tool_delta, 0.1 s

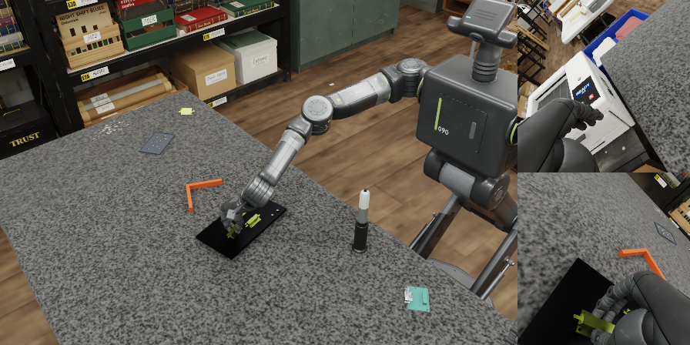R -138 1098 1131, 1 100 0, -77 0 64, 9, tips 14 35 124, 24 58 125, 6 61 125, -10 43 56, -22 42 51. L 465 840 558, 1 100 1, 80 -1 60, 96, tips 15 12 123, 21 -106 124, 4 -106 125, -13 -107 122, -28 -104 102. Base. Camera 1155, -3 61 79, 100 5 0

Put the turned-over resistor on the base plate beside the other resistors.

R501501507499501500491t503516494i498491496m500494497r500500500l500500500 L500501500t500500500 B500500500
